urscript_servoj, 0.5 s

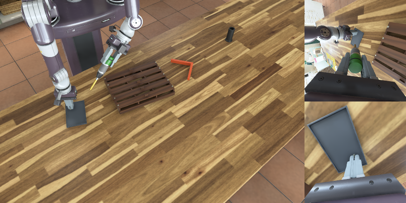R joints 12 33 72 75 -32 0 -133, 320 -244 15, 0 0 -100, -45 -89 0, 2. L joints -12 5 61 97 89 42 -75, 352 -26 231, 6 -70 -71, 10 71 -69, 33. Torso joints 787. Base. Camera 1205 -315 1022, -54 34 -77, 52 85 1
servoj([0.2087, 0.5710, 1.2610, 1.3095, -0.5649, 0.0026, -2.3151]) # right
rq_move(250) # right
servoj([-0.2098, 0.0882, 1.0707, 1.6929, 1.5591, 0.7393, -1.3153]) # left
rq_move(165) # left
set_torso([0.787])
set_base([0.000, 0.000, 0.0000])

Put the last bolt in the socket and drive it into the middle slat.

servoj([0.2089, 0.5181, 1.1434, 1.4870, -0.5458, -0.0013, -2.2837]) # right
rq_move(255) # right
servoj([-0.2172, 0.0888, 1.0738, 1.6896, 1.5682, 0.7410, -1.3162]) # left
rq_move(255) # left
set_base([0.000, 0.000, 0.0001])
